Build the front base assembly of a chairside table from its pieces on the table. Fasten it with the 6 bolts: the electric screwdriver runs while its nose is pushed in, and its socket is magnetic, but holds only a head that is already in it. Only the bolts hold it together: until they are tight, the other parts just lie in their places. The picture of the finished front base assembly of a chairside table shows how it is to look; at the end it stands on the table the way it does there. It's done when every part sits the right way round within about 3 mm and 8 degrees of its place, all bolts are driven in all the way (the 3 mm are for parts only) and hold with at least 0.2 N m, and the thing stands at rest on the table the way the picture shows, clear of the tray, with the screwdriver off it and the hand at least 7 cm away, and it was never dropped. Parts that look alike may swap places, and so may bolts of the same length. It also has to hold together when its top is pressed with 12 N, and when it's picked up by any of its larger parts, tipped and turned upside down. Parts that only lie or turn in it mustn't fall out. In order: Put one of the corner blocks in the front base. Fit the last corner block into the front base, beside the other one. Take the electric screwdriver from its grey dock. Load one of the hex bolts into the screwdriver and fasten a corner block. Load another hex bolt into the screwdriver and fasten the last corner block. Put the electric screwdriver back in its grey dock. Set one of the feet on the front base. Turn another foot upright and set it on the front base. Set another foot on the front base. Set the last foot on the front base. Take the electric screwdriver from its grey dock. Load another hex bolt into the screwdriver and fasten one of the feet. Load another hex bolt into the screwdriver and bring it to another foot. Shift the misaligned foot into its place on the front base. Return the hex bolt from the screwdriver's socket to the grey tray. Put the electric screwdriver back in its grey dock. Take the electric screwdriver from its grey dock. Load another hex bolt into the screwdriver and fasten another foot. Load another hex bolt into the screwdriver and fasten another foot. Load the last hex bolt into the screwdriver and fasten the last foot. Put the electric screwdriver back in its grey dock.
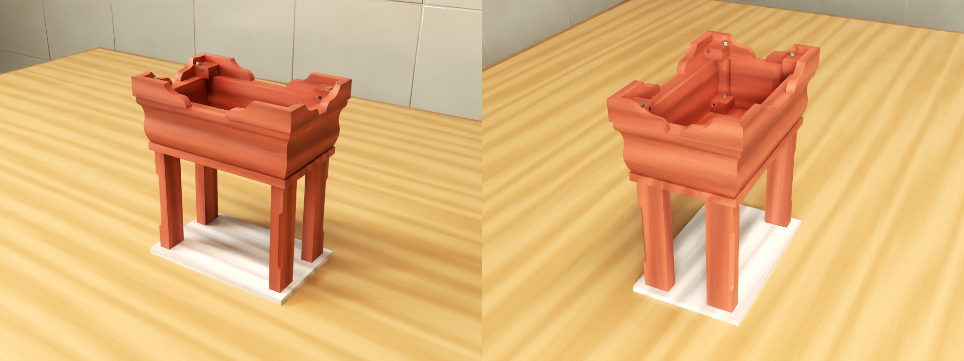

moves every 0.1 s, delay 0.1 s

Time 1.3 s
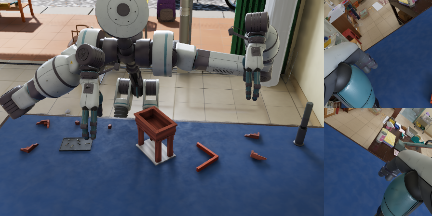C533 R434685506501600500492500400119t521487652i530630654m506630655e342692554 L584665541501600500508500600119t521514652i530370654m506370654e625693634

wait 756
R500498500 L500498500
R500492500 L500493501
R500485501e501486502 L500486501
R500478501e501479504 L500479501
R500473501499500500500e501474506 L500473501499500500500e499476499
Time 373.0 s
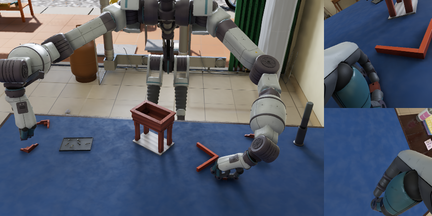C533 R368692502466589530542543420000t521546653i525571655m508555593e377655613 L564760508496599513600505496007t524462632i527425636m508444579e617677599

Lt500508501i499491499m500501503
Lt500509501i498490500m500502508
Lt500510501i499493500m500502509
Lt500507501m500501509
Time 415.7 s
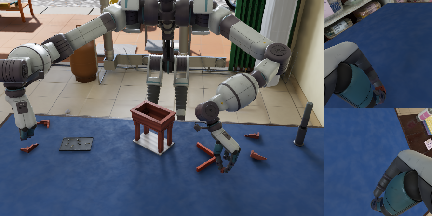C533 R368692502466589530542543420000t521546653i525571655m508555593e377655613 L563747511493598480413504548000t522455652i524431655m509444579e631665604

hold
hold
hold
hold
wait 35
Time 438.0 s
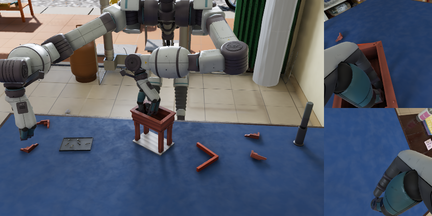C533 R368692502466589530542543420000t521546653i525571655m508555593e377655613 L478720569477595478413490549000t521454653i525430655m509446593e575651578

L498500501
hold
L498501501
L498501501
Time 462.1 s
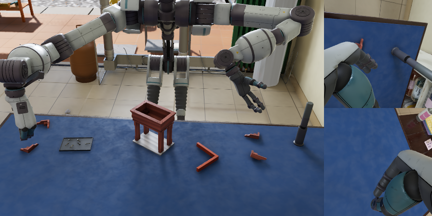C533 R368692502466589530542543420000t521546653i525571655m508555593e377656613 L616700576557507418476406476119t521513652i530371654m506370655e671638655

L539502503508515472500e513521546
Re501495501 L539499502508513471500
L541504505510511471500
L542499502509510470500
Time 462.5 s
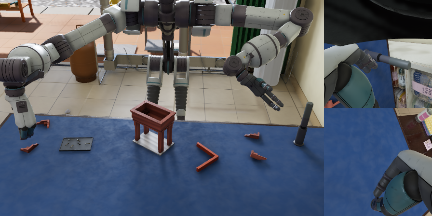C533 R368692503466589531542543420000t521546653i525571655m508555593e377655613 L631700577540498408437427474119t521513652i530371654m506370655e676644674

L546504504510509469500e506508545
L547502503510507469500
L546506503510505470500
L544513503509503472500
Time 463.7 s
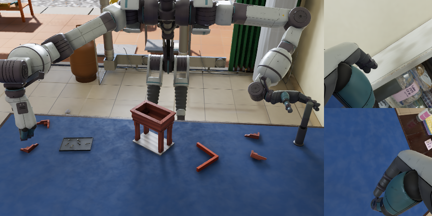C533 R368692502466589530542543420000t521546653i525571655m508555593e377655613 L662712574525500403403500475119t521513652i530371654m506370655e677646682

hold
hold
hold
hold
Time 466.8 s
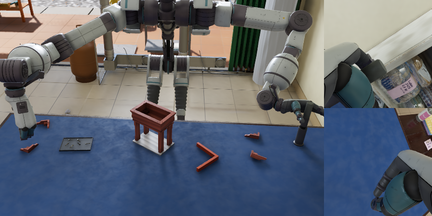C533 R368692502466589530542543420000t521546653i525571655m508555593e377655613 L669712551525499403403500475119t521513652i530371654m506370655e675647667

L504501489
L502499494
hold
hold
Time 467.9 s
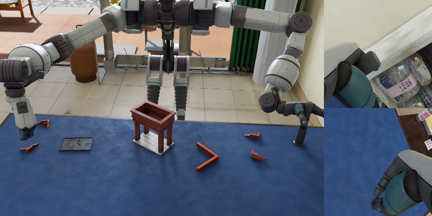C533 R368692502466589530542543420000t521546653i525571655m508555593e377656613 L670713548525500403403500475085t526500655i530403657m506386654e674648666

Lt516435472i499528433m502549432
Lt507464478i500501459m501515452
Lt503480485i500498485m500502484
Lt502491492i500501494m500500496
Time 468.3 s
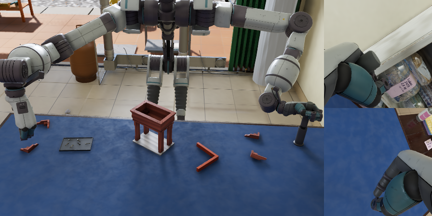C533 R368692502466589530542543420000t521546653i525571655m508555593e377656613 L669713548525500403403500475000t545429634i530449587m508451586e674648665

Lt501496496i500501494m500500496
Lt500494496i500500495m500500495
Lt499497498i500499494m500499494
L501500499i500499494m499499494
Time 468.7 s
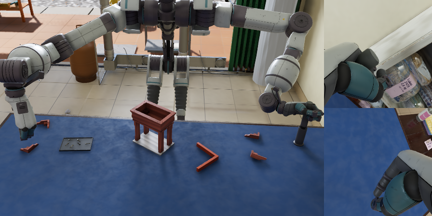C533 R368692502466589530542543420000t521546653i525571655m508555593e377656613 L669713548526499403403500474000t547425629i530450584m508452584e674648665

L501500496t499496497i500498493m499499493
L501496496i500498493m500498493
L500488499t499496498i500497493
L500478501i500497492m500497494
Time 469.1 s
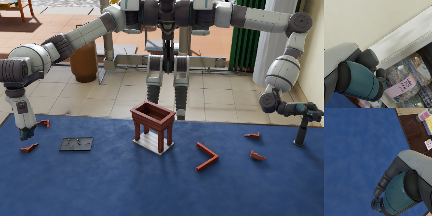C533 R368692502466589530542543420000t521546653i525571655m508555593e377656613 L670712546526500403403500474000t547424628i530450583m507452582e674648666

L500470501i500496492m500496494
L500465500
L499464500i501496492m500496494
L500463500i501495491m500495494
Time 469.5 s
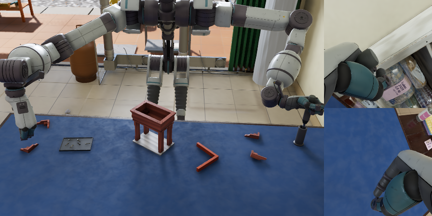C533 R368692502466589530542543420000t521546653i525571655m508555593e377656613 L670700547526499403403500474000t547424629i529450582m507452581e676646673

L500463499
L500465500i501494491m501495494
L500467500t499496497m501495493
L499477500m501494493
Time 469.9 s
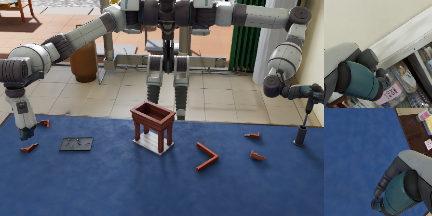C533 R368692502466589530542543420000t521546653i525571655m508555593e377656613 L670686546526499403403500474000t547424629i529449582m508451582e677645681

L499489500i501494490m500494493
L500498500
hold
hold
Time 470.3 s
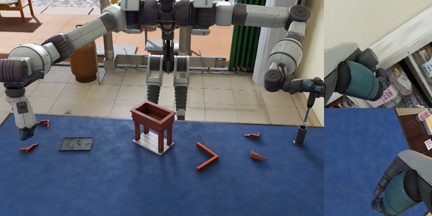C533 R368692502466589530542543420000t521546653i525571655m508555593e377656613 L670681546526499403403500474000t547424628i530449582m508451582e677644682

Lm500494492
hold
Lm500493492
Li502494490
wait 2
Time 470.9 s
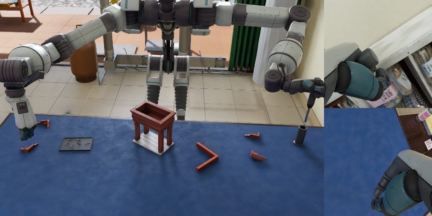C533 R368692502466589530542543420000t521546653i525571655m508555593e377656613 L670681546526499403403500474000t547424628i530449582m508450581e677644682

hold
hold
Lm500493491
hold
Li501494489m500492491
hold
hold
hold
Li501494489
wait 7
Li500494489
hold
hold
Li501494489m501493491
hold
hold
hold
hold
Li501494489
hold
hold
hold
hold
Lm500492491
hold
Li502494489
hold
hold
hold
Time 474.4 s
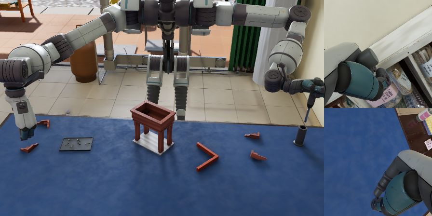C533 R368692502466589530542543420000t521546653i525571655m508555593e377656613 L670681546526499403403500474000t548424628i530449582m508450581e677644682

hold
Li501494490
hold
hold
hold
hold
hold
hold
Li501494490
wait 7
Li500494490m500492492
hold
hold
Li501494490
hold
hold
hold
hold
Lm500493491
hold
hold
Li502494490
hold
hold
Rt500499500i499502501
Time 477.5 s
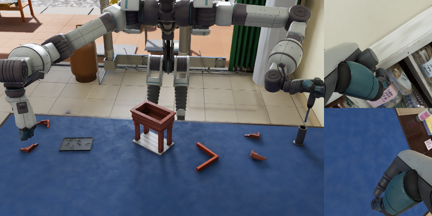C533 R368692502466589530542543420000t521546653i525571655m508555593e377656613 L670681546526499403403500474000t548424628i530449581m507450581e677644682

Rt500488502i498515503
Rt500470503i498530503
Rt500452500i498546499
Rt501460498i499534498 Li501494490
Rt501473497i500524496
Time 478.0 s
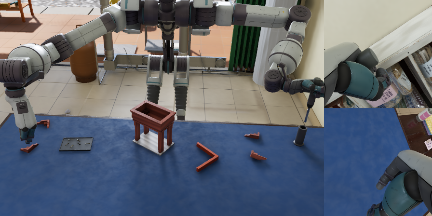C533 R368692502466589530542543420053t521509656i522610657m508555593e377656613 L670681546526499403403500474000t548424628i530449581m507450581e677644682

Rt501487497i500514496
Rt500491498
Ri500505499
Ri500501500
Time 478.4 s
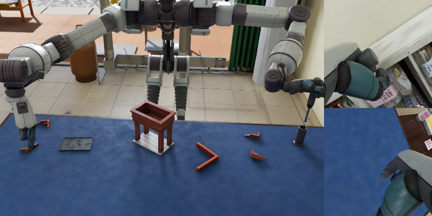C533 R368692502466589530542543420083t522488652i522629653m508555593e377656613 L670681546526499403403500474000t548424628i530449581m507450581e677644682

hold
hold
hold
hold
hold
Lm500492492
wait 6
Li500493490
hold
hold
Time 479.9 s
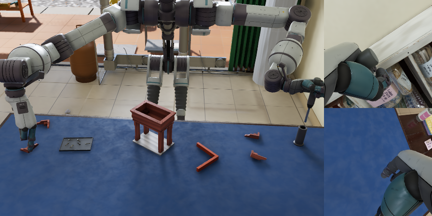C533 R368692502466589530542543420085t522486652i522629653m508555593e377656613 L670681546526499403403500474000t547424628i529449582m507450581e677644682

Li501494490
Lm501493491
hold
hold
Li501494490
hold
Li502494490
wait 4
Lm500492491
hold
hold
Li501493490
hold
hold
hold
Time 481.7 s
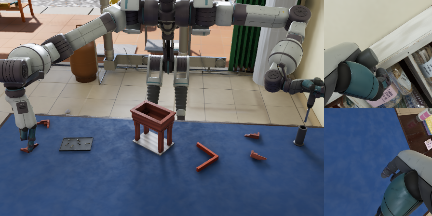C533 R368692502466589530542543420085t522486652i522629653m508555593e377656613 L670681546526499403403500474000t548424628i530449582m507450581e677644682

hold
Lm500492491
hold
hold
Li501493490
hold
hold
hold
hold
hold
Lm499492491
hold
hold
hold
Lm500492492
hold
hold
Lm501493491
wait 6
R500500501t500501500i500493502 L500498501
R502505505500499499500t500504501i500489502 L499487500501499501500
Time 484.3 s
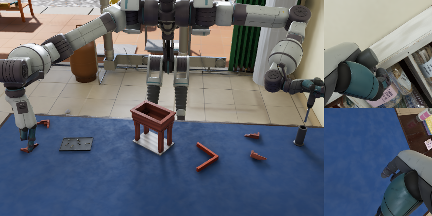C533 R368692502466589530542543420084t522487652i522628653m508555593e377656613 L670681546526499403403500474000t548424628i530449581m508450581e677644682

R503510511500498499500t500507501i500487501 L497475500
R504515517501497498500t500510501i500489500 L481470502501499505500
R505518520501496496500t499511501i499490500 L463475506502499509500
R506522523501494495500t499511500i499490500 L448486507502497513500
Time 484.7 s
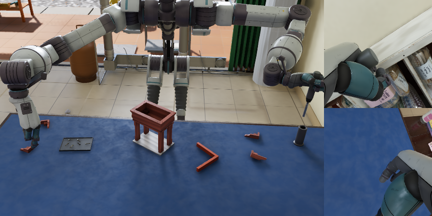C533 R370697508467590529546542422065t522497653i522612655m508555593e372661619 L663672548527502404404494473000t548424628i530449581m508450581e678644682

R506525525501493494500t500511500i500489495 L443497507502496515500
R507526525501492494500t500510500i501489489 L441503507502495517500
R508525524501491493500t501509498i503490484 L442504508503494518500
R508524524501490492500t501510491i503492486 L443503509503493520500m500492492e488491451
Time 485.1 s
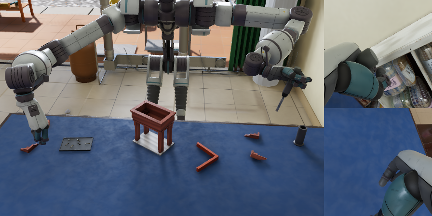C533 R374707518471592526558539428044t522510653i523596644m508555593e365670628 L640672551532510406409473467000t548424628i530449581m508450581e675642668

R508524525501491492500t502510485i502492492 L444503509503492520500
R506520521500492493500t502510482i502491497 L452502507503492517500
R504517516500494494500t501508488i501490499 L462503505504493514500e486492462
R504512511500495495500t500509494i501490499 L470502503503494513500e487484469
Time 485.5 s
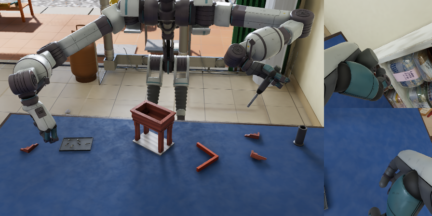C533 R377716526476594523569533436025t524524635i526584635m508555593e361675637 L621673555537520409422454458000t548424628i530449581m508450581e669639650

R504512512501495495500t500509499i501495500 L471502503503494512500e486475470
R505519518500493494500t500508499i501495500e491512514 L463503504504492515500m500493491e480468463
R504521522499491493500t500506500i500496500 L451501505504489520500e474467456
R506532528500490492500t500507500i500496500e486523523 L441503508506486524500e468465452
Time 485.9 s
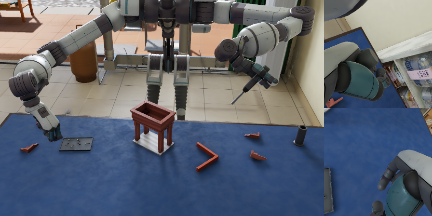C533 R379724533481596521578528443011t524534633i527577635m508555593e358679643 L608677557541531414437442449000t548423628i530449581m508450581e662630636

R505519524498490491500i499500500 L436493506505484525500e464455456
R506527527499490491500t501501499i501496499m500500499e489517523 L442504507508483524500e464458463
R507520524498491492500t501506496i502490496m500499496 L444498505508482523500e467465468
R507521525498491492500t501512494i503485493 L445500505509482523500
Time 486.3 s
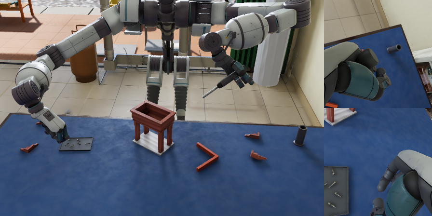C533 R382731543489598515587517454003t525539632i527572634m509554592e353683653 L583676560546549426471430435000t548423628i530449581m508450581e647613620

R508528526499492492500t501512495m500500496 L444505506510481523500e474495473
R507525523499493493500t499498503i498509504m500500503 L443503505510480523500
R506523521499494494500t499495504m500500503 L442501505511480522500e477500477
R505520518498495495500t499495504 L443501506512480521500
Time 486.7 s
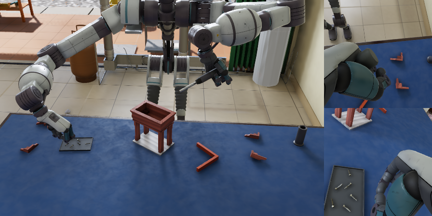C533 R385742552497599513593508463000t524544632i527572634m509554592e351688661 L561679564546571447510436424000t548423628i530449581m508450581e636612609

R504518516499496496500m500501501 L444503506513480520500e479506480
R504520514500497497500 L445508505514480519500
R502516508 L444505502514480518500
R501512503 L444505503515480517500
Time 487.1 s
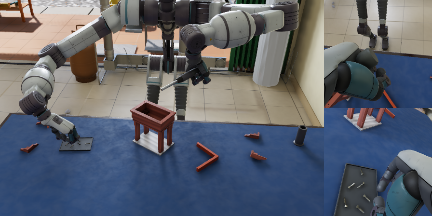C533 R387749557500599511594503467003t524542634i527575635m509555592e351690666 L538682567539588474546457422000t548423628i530449581m508450581e627616600

R501513502 L444507505516481516500
R500508501 L445507506516481515500
R500503500 L445506505516482514500e482523485
L446506505516483513500m499493491
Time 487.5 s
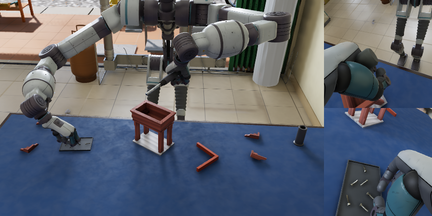C533 R387753558500599511594503467003t524542634i527575635m509555592e351691666 L515685571525597503571484431000t548423628i530449581m508450581e618625593

L445505504517484513500e480524486
R500501501 L444507504517485512500
L444506504516486511500m500493491e476527486
L444507505516488510500
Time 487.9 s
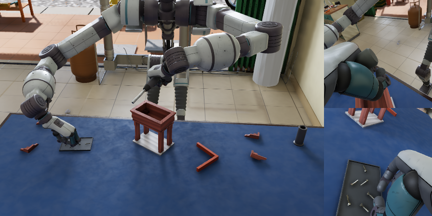C533 R387753558500599511594504467003t524542634i527575635m509555592e351691666 L491687574508595529584510447000t548423628i530449581m507450581e608635587

L445508507515489509500e475528488
L447508507514490508500
L450506507512491507500e475537492
L455505506511493507500
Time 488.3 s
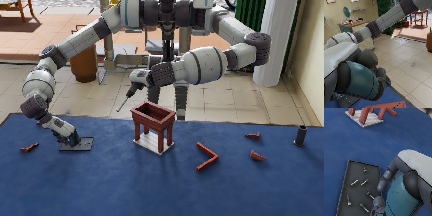C533 R387753558500599511594503467003t524542634i527575635m509555592e351692666 L469690578494587548588527462000t548423628i530449581m507450581e596647582

L461505505509494506500e478536496
L468504504506495504500e481533498
L475503504504496503500
L485501502502498502500
